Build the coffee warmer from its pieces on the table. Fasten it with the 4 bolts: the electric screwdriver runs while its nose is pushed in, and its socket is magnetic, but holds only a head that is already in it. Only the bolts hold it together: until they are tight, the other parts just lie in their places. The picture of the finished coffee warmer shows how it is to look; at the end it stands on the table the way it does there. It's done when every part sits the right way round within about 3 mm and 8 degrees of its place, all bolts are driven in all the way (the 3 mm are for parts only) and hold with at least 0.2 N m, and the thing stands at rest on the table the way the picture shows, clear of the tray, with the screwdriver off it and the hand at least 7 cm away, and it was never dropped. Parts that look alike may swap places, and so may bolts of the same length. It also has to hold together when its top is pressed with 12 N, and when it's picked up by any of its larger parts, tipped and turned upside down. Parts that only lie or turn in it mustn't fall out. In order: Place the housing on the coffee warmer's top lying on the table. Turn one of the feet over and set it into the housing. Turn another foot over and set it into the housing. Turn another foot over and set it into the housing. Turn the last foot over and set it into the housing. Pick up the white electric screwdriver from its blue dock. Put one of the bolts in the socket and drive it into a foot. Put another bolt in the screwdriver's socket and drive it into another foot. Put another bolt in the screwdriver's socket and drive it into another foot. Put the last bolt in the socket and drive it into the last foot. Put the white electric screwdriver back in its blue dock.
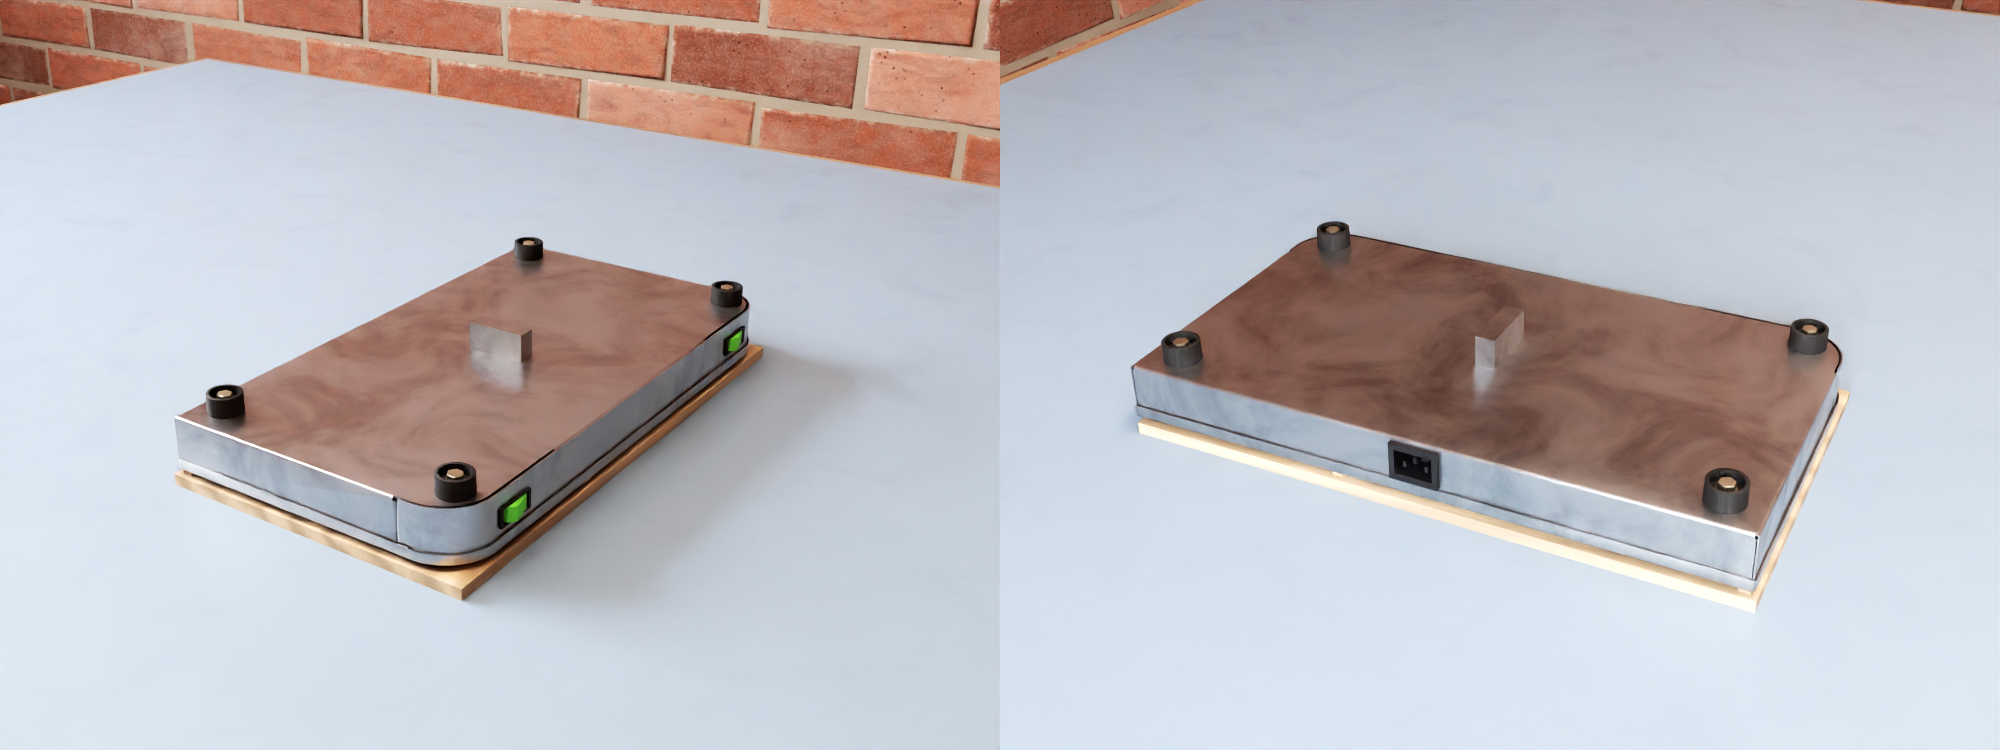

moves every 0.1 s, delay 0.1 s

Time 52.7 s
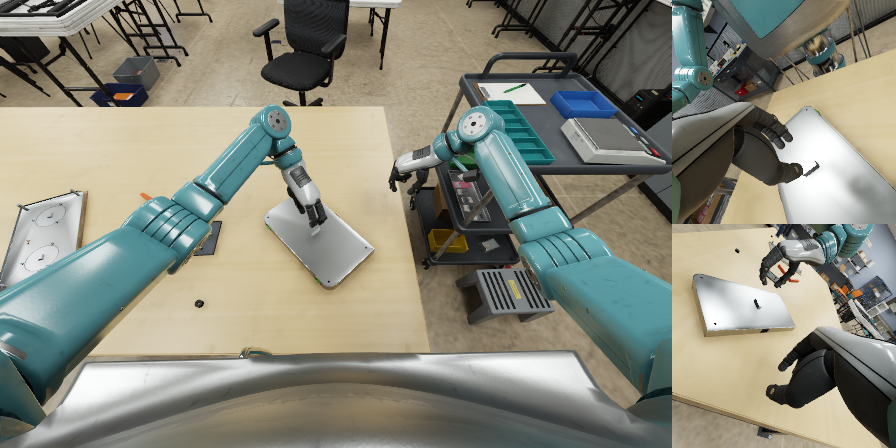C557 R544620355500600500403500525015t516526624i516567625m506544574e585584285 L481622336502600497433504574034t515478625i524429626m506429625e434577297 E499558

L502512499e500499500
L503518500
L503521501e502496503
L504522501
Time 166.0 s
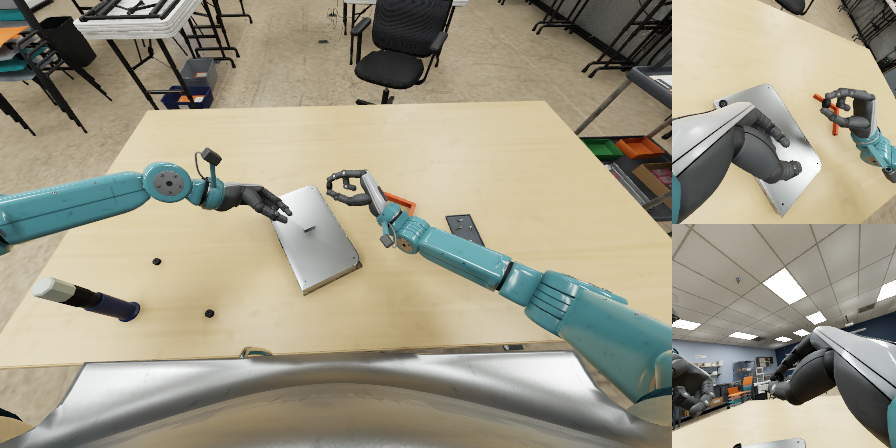C557 R499605346405522523503433574006t516531624i516560625m506544568e592591271 L471608324581545463495442418014t515474625i516433625m506457574e379553273 E499558

R497505508493499483500 L478517476510506515500
R495505507493500483500 L476517476511506515500
R494504507492500483500t500505499 L473520474511506514500
R493504508492500483500 L470521473511506514500
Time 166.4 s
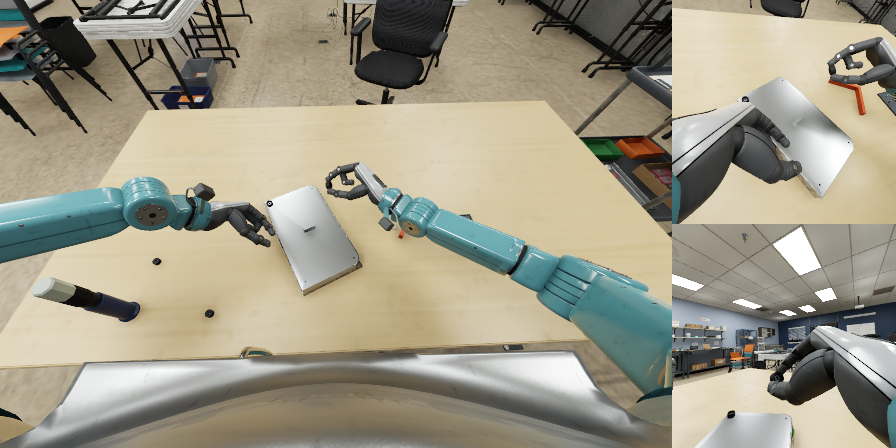C557 R498609349413546517486443581006t516531624i516560625m506544568e595587275 L460615314566567466499456410014t515474625i516433625m506457574e374550265 E499558

R492505510493500483500 L469521473511507514500
R491506511493501484500e485499512 L469520473511507515500
R491506512492501483500 L470518474511506515500
R490506513492501483500 L470517474511506514500
